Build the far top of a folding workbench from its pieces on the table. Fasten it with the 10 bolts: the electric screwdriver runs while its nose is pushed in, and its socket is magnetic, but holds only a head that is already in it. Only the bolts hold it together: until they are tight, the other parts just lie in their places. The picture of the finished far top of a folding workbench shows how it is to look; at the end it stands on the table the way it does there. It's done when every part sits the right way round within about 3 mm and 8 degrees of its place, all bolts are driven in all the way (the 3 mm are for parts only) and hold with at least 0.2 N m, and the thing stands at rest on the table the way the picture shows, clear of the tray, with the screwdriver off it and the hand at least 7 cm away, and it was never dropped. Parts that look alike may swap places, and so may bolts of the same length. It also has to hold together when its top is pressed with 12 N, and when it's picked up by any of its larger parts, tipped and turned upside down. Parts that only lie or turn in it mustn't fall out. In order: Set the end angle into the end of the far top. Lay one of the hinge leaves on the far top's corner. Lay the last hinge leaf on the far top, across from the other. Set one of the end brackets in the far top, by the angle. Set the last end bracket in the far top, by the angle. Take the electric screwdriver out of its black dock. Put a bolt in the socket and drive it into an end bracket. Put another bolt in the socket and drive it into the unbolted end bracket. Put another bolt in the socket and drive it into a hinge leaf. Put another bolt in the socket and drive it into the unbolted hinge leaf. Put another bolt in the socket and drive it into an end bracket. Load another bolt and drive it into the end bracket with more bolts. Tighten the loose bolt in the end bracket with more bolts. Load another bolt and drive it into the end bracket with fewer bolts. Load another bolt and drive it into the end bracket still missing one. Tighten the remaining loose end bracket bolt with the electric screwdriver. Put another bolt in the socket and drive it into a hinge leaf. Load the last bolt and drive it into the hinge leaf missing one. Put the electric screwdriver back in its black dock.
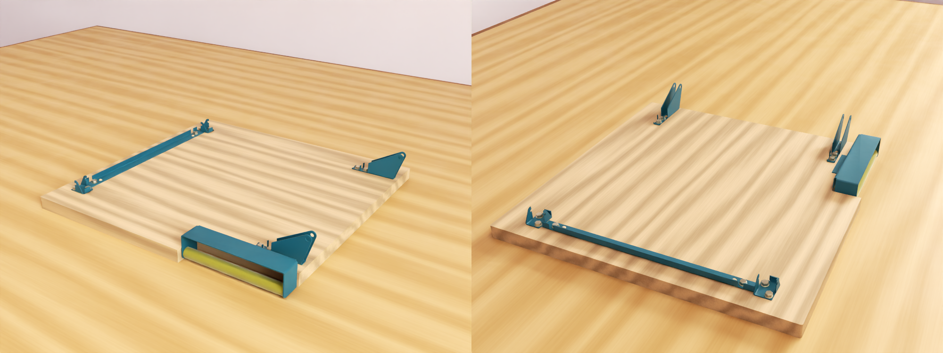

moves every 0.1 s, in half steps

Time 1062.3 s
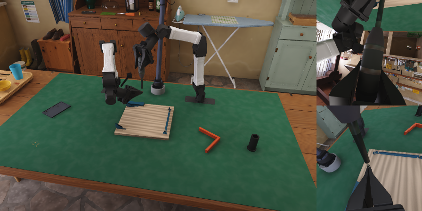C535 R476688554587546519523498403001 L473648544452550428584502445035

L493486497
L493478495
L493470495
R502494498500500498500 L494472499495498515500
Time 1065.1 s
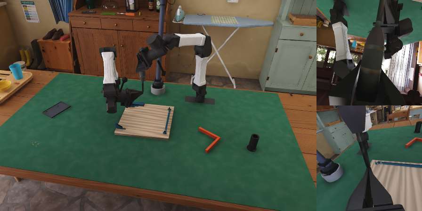C535 R477688555595521522523498403001 L470654553416551516485506401035

R501490496501502496500 L494470489492502512500
R502494500502500498500 L494466489490502512500
R500498498 L492462490491502514500
R500500498 L492462490
R502500500 L492462490
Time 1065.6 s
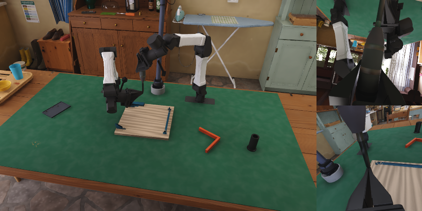C535 R477688555595521523523499403001 L470654552415551517484507401035

hold
R500502498500500500500
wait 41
R500502500500500500514
R500500500500500500511 L491462496491502514500
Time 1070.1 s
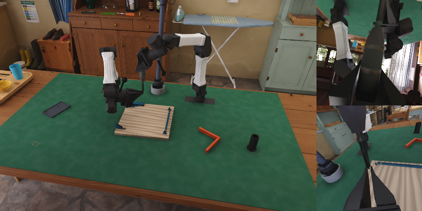C535 R477688555595520522523499403015 L470654552415551517484507401035

L491460498493502516500
L491460498
R500500498
R493502497
R487504495500500502500
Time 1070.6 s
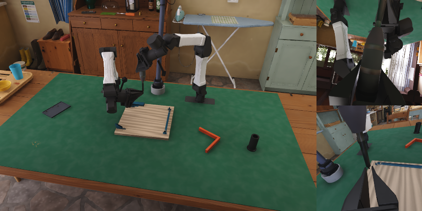C535 R477688555595520522523498403012 L470654553415551517484507401035

R473506490
R463506488500502502500
R461504488
R468502493500500502500 L491462496
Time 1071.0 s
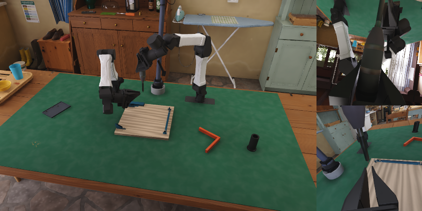C535 R471689553595521522522499403012 L470654552415551517485507401035

R489504498498492509500 L496464482491494516500
R514510507495484515500 L500470463491484516500
R537524510493476532500 L507480431489470517500
R560538511488468548500 L515490402488456519500
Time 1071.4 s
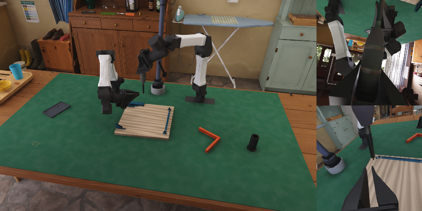C535 R472691554591530529530500405012 L471655547414550509493507400035

R576548502480470560500 L526496384488446519500
R583550488475478565500 L535496378486442521500
R588552471473492561500 L546494381487442523500
R591550459472502557500 L554492384485440526500
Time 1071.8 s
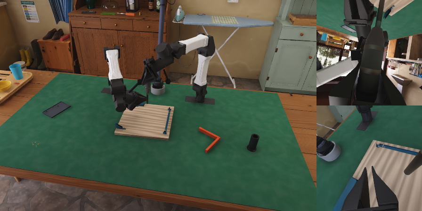C535 R485699551571561534540504408012 L480663530415550480526507404035

R603544465468502552500 L550494374480438529500
R613536481467498544500 L541490360474436532500
R611520502466488532500 L536484357467436538500
R606500526467476517500 L534472355462438541500
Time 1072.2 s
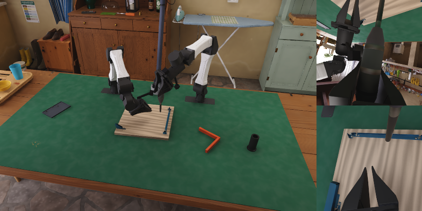C535 R492710537554582518517510402012 L498674518429554454560511420035

R601478548467460501500 L537456359455438545500
L548452383458444542500
R516478507 L550470419470460533500
L542484448478474523500
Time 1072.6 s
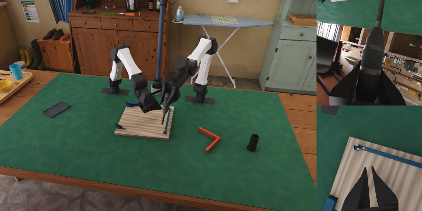C535 R505709544549585517533500406012 L507679500443537427581512443035

L525484464
L510478473478496513500
L501470475
L497464478
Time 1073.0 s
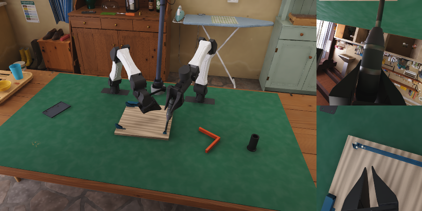C535 R504709544550585517533499406012 L512686498446536424584513447035

hold
hold
L490448482
hold
hold
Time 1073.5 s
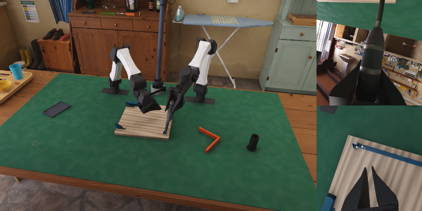C535 R504709544550585517533499406012 L512687497446536424584513447035

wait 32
L489452480482500510500
L489458480482498510500
L494464481484498510500
L497468484485498507500
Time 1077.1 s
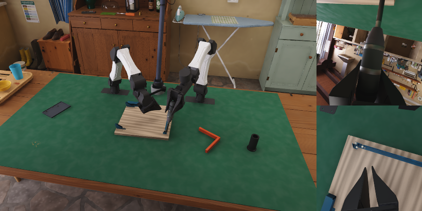C535 R504709544550585517533499406012 L512689497447536423584513448035

L496468491487500507500
L498474492489500506500
L500482498493500504500
L502490502494500501500
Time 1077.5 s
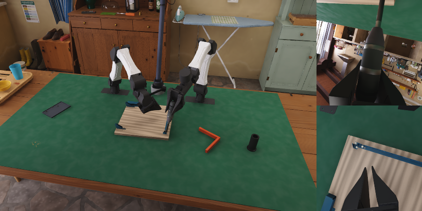C535 R504709544550585517533499406012 L513689497447536423584513447035

L504494501498498500500
L504496501
L504496501498500500500
L504496501498500500500
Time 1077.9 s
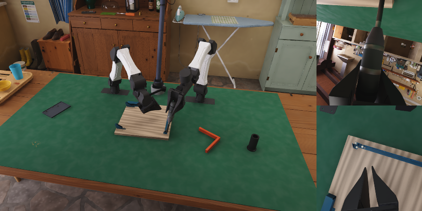C535 R504709544550585517533499406012 L513690498447536423584513448035

L498494498
L497492495497500503500
L495484489493500504500
L491476488491500504500
L495476487491500504500
L495476487
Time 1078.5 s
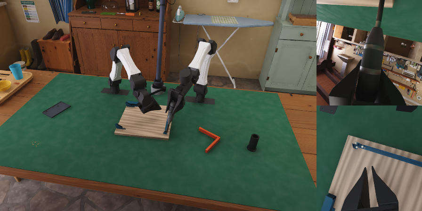C535 R504709544550585517533499406012 L513690497447536423585513448035

hold
hold
hold
hold
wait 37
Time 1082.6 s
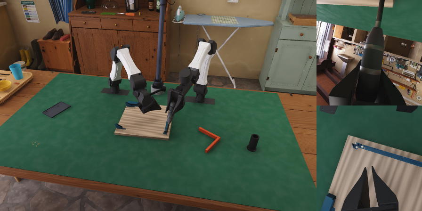C535 R504709544550585517533499406012 L513690497447536423584513448035

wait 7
L493462487487500507500
L490444484482500510500
L486438483482502512500
L484440481482504512500
L480440482
L482440482
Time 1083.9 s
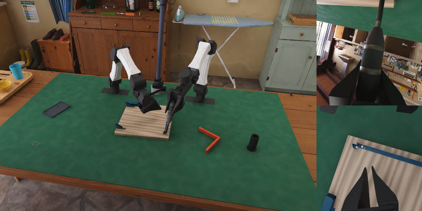C535 R504709544550585517533499406012 L512690497446536424584514447035

L488448482484502510500
L491462486487502507500
L494474491491500504500
L503486493494498501500
L507490494496496499500
L505492497
L508492498
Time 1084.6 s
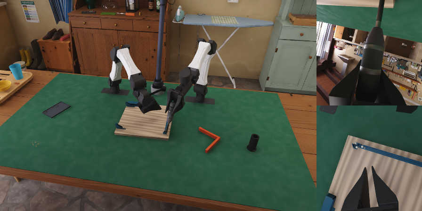C535 R504709544550585517533499406012 L513690497447536424584513448035

L504494501498500498500
L506496501498498498500
L508498500499496496500
L512500499
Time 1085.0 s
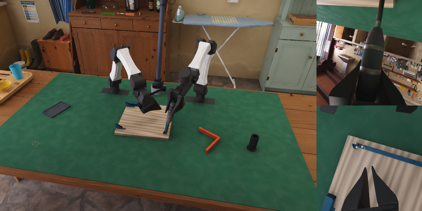C535 R504709544550585517533499406012 L513690497447536423584513448035

L514500499
L511502502
hold
L505494497498498498500
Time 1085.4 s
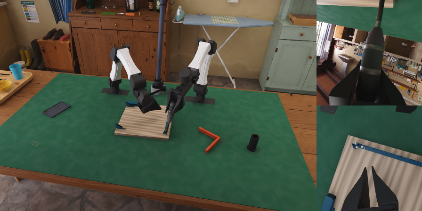C535 R504709544550585517533499406012 L513690497447536423584513448035

L497484495495500503500
L494480493
hold
hold
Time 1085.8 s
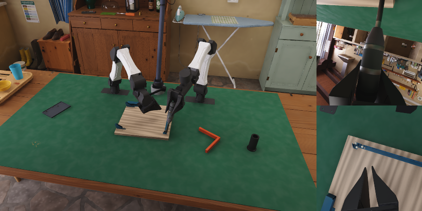C535 R504709544550585517533499406012 L512690498447536424584513447035

L498480490
hold
hold
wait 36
L494480491494500501500
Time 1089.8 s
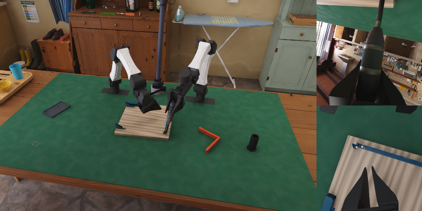C535 R504709543550585516533499406012 L512690498447536424584513447035

L483484487498500492500
L474486483503502485500
L467486481505502478500
L467486481505502478500
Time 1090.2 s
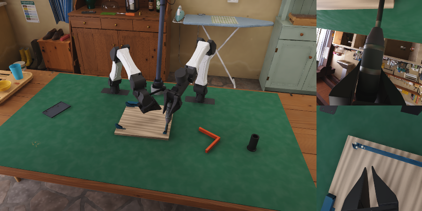C535 R504709544550585516533499406012 L509690496450545426585507447035

L471488482504500483500
L479488486502500489500
L488488492499500494500
hold
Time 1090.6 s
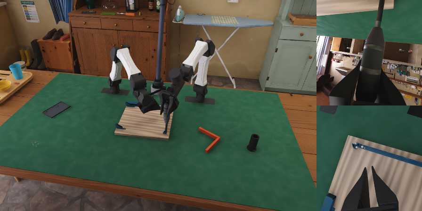C535 R504709543550585516533499406012 L506690495454551428585502447035

L495488497
hold
hold
hold
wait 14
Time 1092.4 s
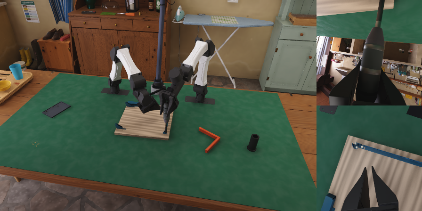C535 R504709543550585516533499406012 L506690495454551428585502447035

hold
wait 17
L497486495
L494478491495500503500
L490466490489500506500
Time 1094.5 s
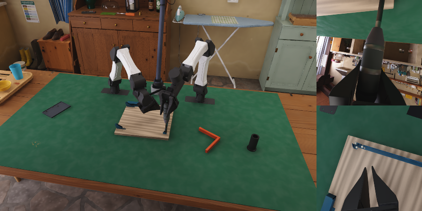C535 R504709543550585516533499406012 L506690495453551428585502447035

L487462488490502508500
L485464489490502510500
L480464492490504510500
L482462494490504512500
hold
L480462492
L477464491
L479462490
L485462489490502510500
L492462490490502508500
L492468492491502506500
L491474496493502506500
L493476495
L495476495
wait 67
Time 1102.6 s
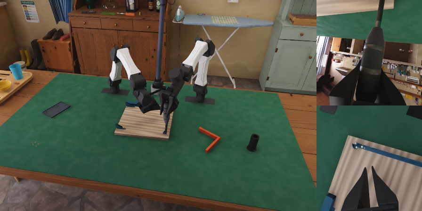C535 R504709543550585516533499406012 L506690495454551428585502447035

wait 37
L495478495495502503500
R492496492497500503500 L500500500502500500500
R480504482496502509500 L508532508513500493500
R463512463492502518500 L517562523523500485500
R447518446488502527500 L527592537534500478500
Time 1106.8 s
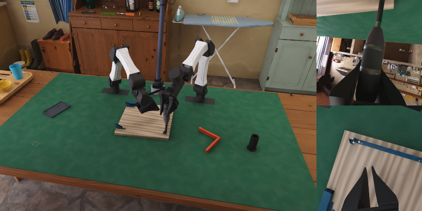C535 R500709540544589513533498405012 L507691495454552428585502447035

R440528441486502532500 L538614551541500473500
R443534447488502531500 L547632563548500469500
R457542462493500524500 L550638569550500468500
R474546477 L548636571
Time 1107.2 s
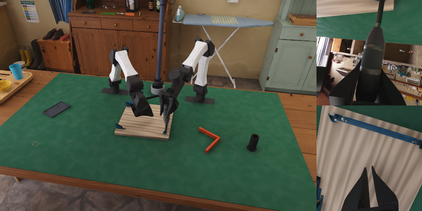C535 R492715532529595507532497405012 L507692495454553429585502447035

R486542491497500507500 L548636571550498467500
R495532495
R496526499
R494522499
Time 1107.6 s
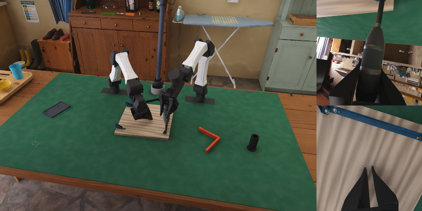C535 R491720531528596505533496406012 L507692495454553429585502447035

R490524500503502503500
R489528505504500507500 L550634571
R485532507504500509500 L538602553536500476500
R477540509507500513500 L519556529520500487500
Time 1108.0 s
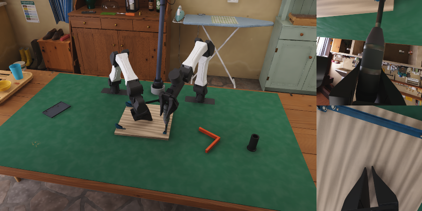C535 R491722531527596506533497406012 L507692494454553429585503447035

R474546512507500515500 L507522513507500496500
R474550514508500517500 L500500500498500500500
R472550514 L497492497497500503500
L499492494
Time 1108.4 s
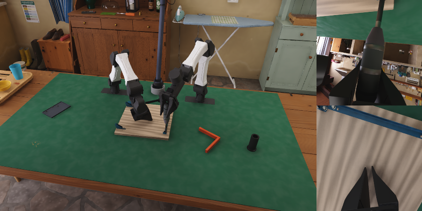C535 R491722531527596506533496406012 L506691494454552428585503447035

L497494495496500501500
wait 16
L497492495
L495486495495498503500
L494476493491494506500
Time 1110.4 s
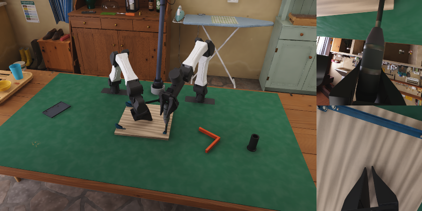C535 R491722531527596506533496406012 L506691495454552428585503447035

L491458488486492509500
L489442480482490512500
L491440477484488512500
L491440475484488512500
